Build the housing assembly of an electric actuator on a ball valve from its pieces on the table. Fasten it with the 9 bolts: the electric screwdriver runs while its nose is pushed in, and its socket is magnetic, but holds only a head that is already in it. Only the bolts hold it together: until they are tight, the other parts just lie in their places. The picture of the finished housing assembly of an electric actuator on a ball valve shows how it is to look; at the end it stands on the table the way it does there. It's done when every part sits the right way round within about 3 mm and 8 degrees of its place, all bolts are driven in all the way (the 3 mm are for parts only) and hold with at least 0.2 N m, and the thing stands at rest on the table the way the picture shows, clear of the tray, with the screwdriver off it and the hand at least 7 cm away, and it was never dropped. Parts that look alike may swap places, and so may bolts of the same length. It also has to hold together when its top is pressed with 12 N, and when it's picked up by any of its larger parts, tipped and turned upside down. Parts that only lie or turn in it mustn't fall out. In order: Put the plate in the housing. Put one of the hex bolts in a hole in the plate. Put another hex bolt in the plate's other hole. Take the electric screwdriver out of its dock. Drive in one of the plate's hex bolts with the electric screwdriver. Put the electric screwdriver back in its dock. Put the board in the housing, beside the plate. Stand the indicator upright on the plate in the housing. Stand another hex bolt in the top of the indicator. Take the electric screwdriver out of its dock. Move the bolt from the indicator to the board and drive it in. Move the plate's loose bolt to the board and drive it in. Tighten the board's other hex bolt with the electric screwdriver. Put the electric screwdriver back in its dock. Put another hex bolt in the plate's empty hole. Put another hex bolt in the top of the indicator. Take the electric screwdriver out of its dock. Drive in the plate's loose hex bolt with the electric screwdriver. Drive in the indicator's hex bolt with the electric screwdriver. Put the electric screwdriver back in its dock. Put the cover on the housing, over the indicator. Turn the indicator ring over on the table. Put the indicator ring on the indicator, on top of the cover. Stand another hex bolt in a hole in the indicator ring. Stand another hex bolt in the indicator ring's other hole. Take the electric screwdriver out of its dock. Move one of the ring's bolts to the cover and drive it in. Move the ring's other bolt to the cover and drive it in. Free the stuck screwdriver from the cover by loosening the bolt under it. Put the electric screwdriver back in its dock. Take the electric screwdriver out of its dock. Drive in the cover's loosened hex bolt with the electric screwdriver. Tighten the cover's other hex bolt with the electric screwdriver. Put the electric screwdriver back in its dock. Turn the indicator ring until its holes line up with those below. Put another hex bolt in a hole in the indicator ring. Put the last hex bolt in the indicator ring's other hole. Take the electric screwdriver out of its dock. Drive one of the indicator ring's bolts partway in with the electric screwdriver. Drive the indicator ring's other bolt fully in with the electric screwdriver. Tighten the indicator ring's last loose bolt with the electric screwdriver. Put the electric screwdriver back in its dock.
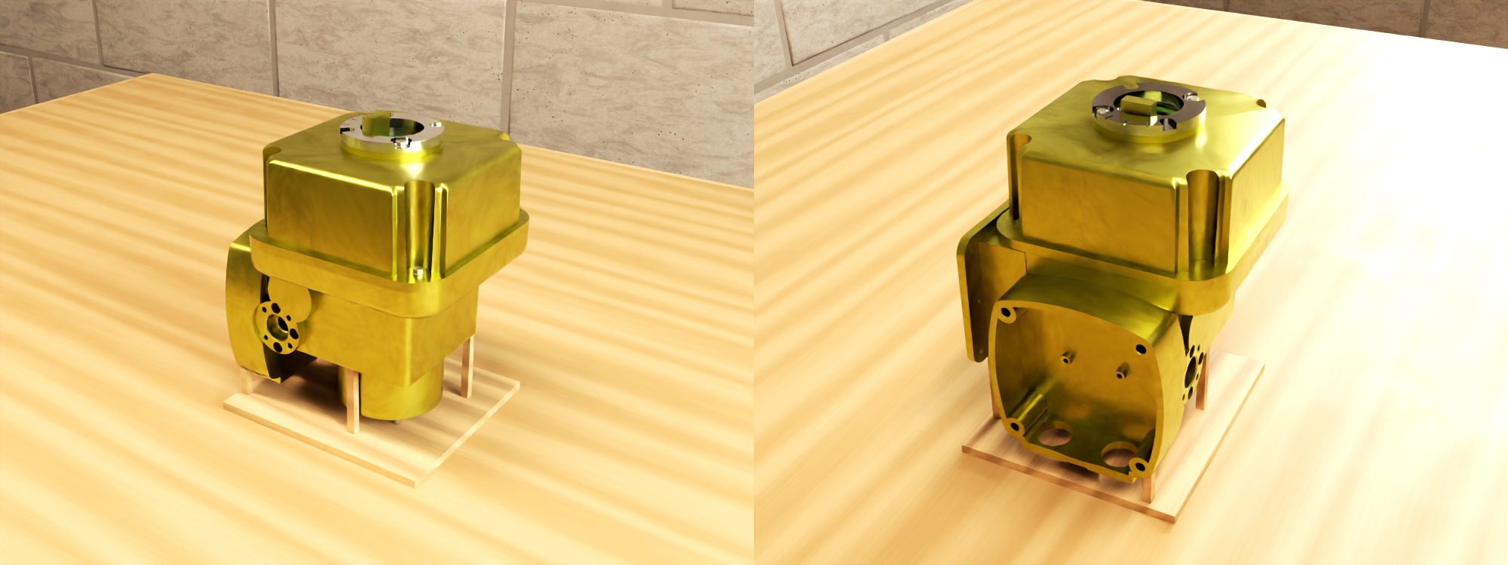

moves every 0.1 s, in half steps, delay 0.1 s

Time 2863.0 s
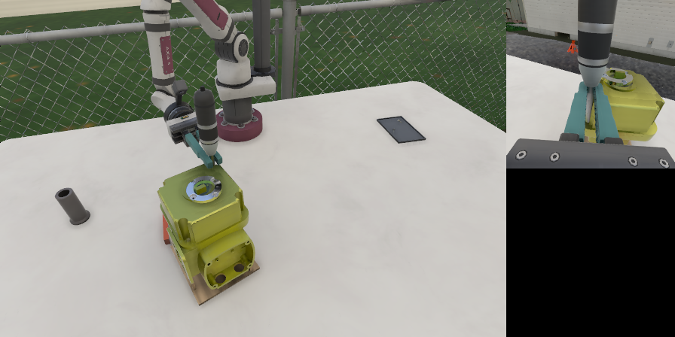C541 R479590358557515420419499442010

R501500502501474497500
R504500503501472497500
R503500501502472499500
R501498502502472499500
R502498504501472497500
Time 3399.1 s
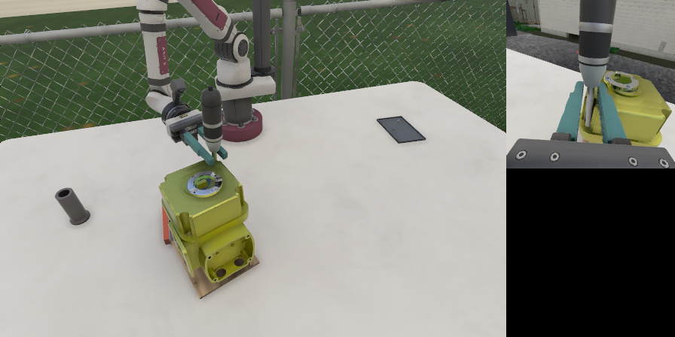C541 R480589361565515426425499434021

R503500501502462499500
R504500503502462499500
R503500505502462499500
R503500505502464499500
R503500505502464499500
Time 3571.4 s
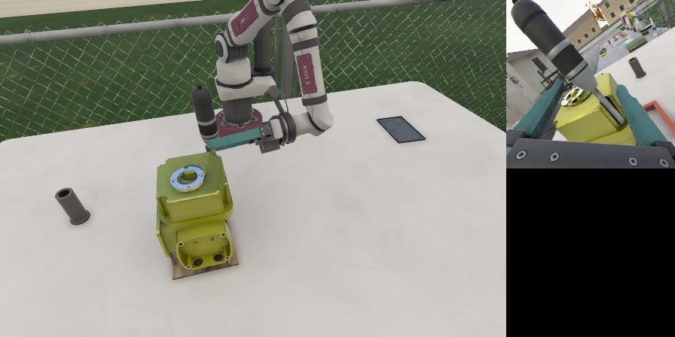C541 R474586366406501466474565571079

hold
hold
hold
hold
hold
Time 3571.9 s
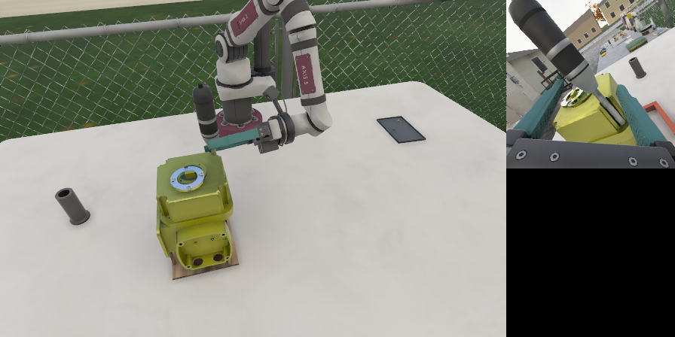C541 R474586366406501465474565571079

hold
hold
hold
hold
hold
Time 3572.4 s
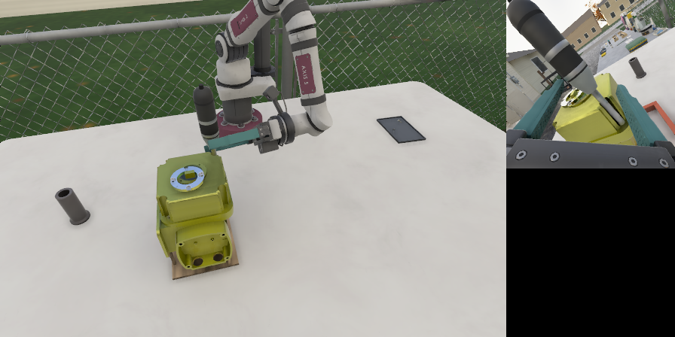C541 R474586366406501465474565571079

hold
hold
hold
hold
hold
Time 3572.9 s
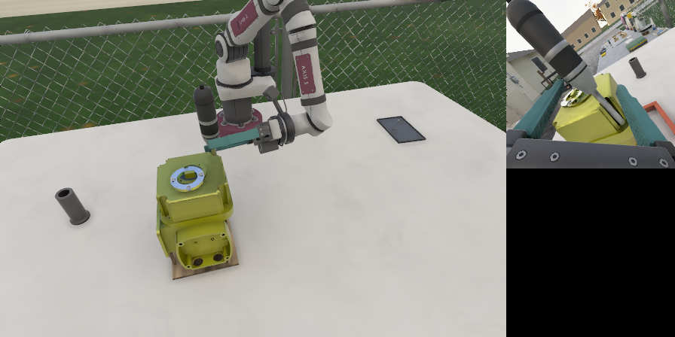C541 R474586366406501465474565571079

hold
hold
hold
hold
hold
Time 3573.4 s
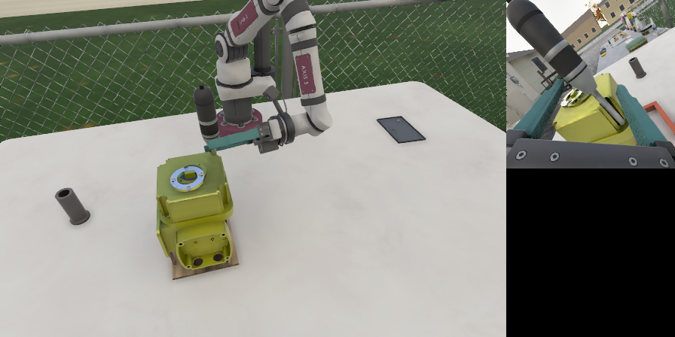C541 R474586366406501465474565571079

hold
hold
R500500500497498499500
R498498501495498498500
R498498501494500497500
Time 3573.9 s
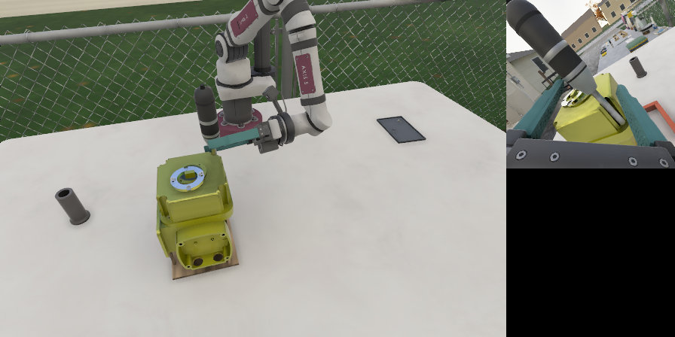C541 R474586366406500465474566570079

R499498498494500497500
R501498497495500498500
R500500500495500498500
hold
hold
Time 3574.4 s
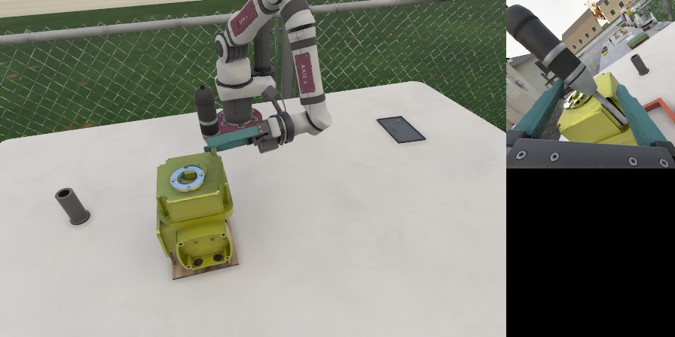C541 R473586366406501465475570567079

hold
hold
hold
hold
hold
hold
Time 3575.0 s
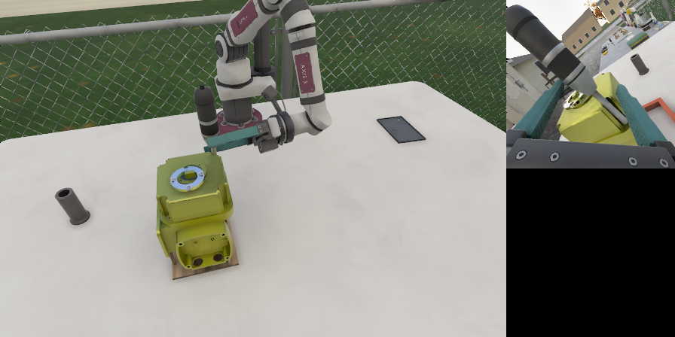C541 R473586366406501465475570567079

hold
hold
hold
hold
R500498500497500499500
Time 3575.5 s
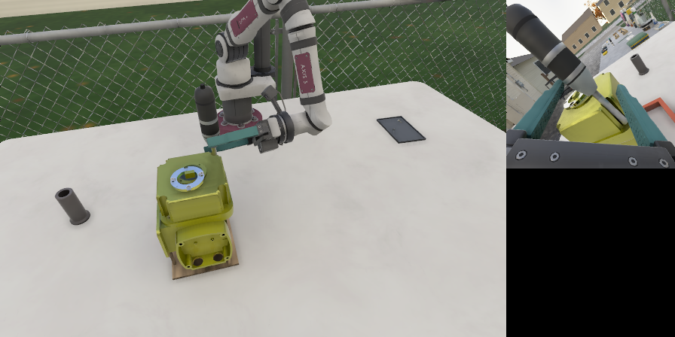C541 R473586366406501465475570567079

R500498500495500498500
R500500500495500498500
R500500500495500498500
R501500502495500498500
R501498502495500498500
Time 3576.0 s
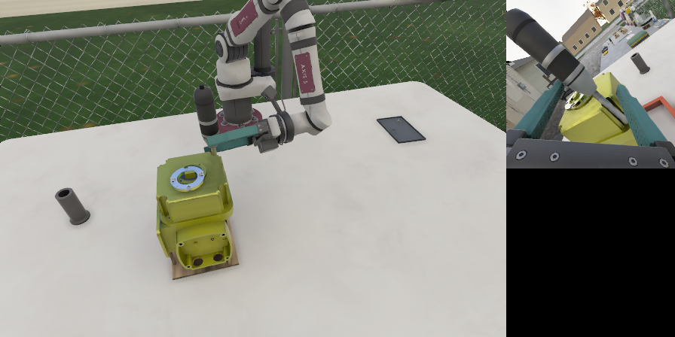C541 R473585366406500465476573564080

hold
R498500501497500499500
hold
R500500500
hold
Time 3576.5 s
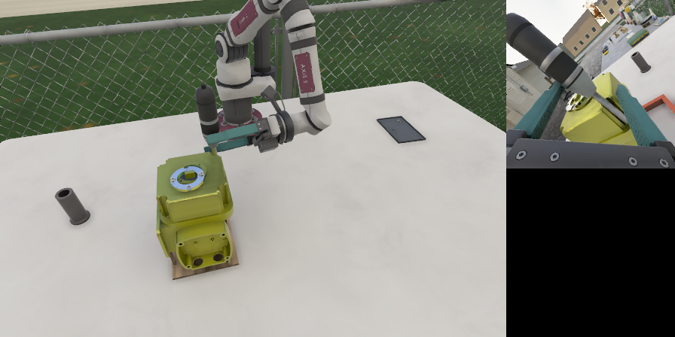C541 R473585367406500465477575562079

hold
hold
hold
hold
hold
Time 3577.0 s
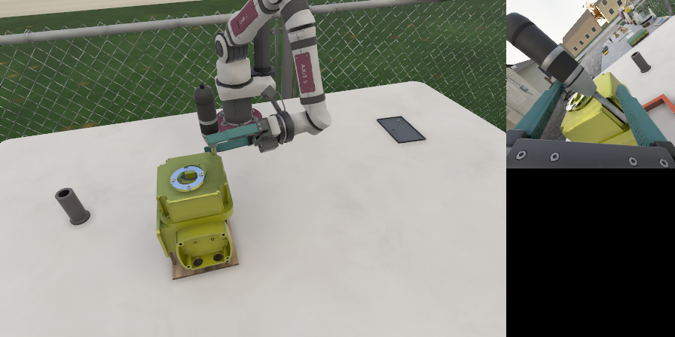C541 R473585367406500465477575562079

hold
hold
R500500500499500498500
R498500501496500497500
R498498501495500498500
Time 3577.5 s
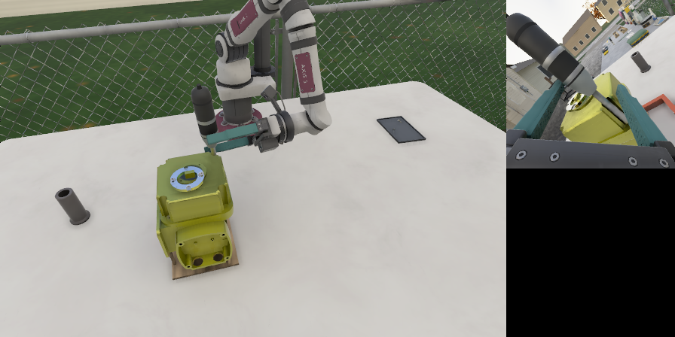C541 R473585367406501465477575562079

R498498501495500498500
R500498500495500498500
R500500500495500498500
R500500500
hold
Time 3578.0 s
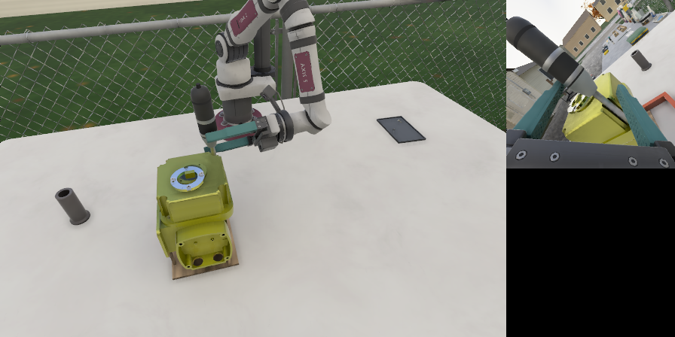C541 R473585367406500465478578558080

hold
hold
hold
hold
hold
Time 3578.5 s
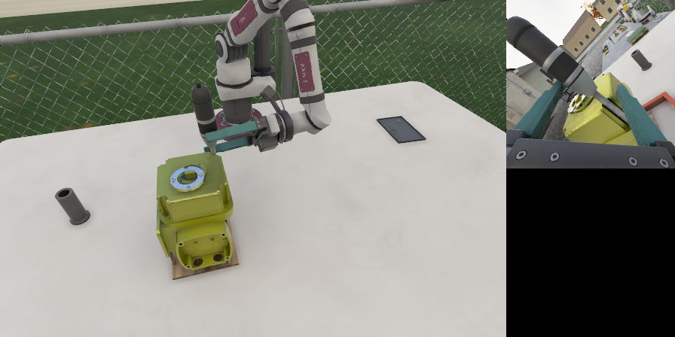C541 R473585367406500465478578558080

hold
hold
hold
hold
hold
